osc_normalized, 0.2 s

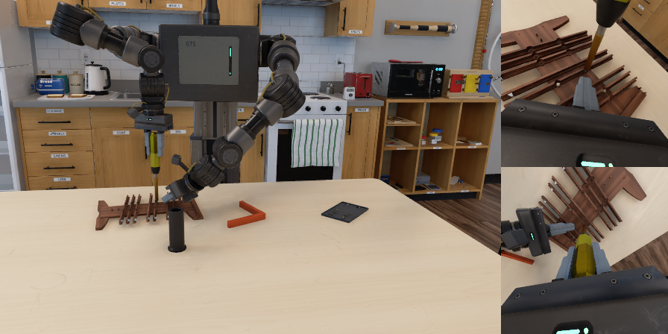R 393 -140 186, 0 0 -100, -30 -96 0, 29. L 420 -103 39, -41 -71 -57, -86 51 0, 0. Base. Camera 1677 187 503, -96 -2 -27, -3 100 2

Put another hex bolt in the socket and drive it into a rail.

[-0.003, -0.006, -0.010, 0.000, 0.000, 0.000, 1.00, 0.000, 0.000, 0.000, 0.000, 0.000, 0.000, 1.00, 0.000, 0.000, 0.000]
